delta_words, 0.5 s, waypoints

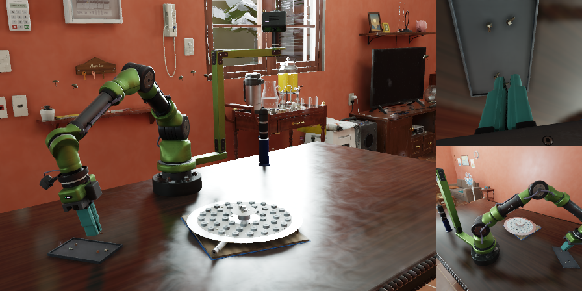R -312 411 999, 21 98 8, 17 -11 98, 6. Camera 1228, -1 21 98, 100 3 0

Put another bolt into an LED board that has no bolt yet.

R right 140 up 28 away 48 tipaway 27 cw 20 tipright 6 close 6
